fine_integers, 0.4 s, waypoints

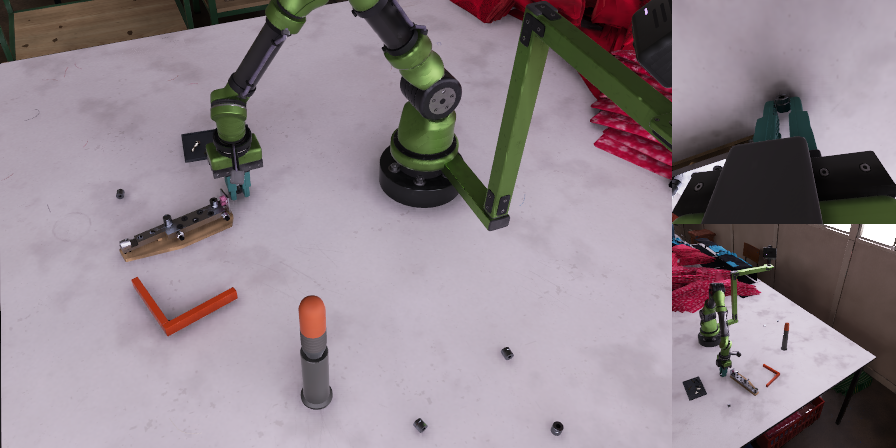R 357 -89 14, 0 -14 -99, -100 -1 0, 15. Camera 510 875 858, -25 -67 -70, -93 35 -1
35742,-8931,1415,21597,-21407,1447,1543

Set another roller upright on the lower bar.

35738,-8929,1701,21518,-21488,1457,1127
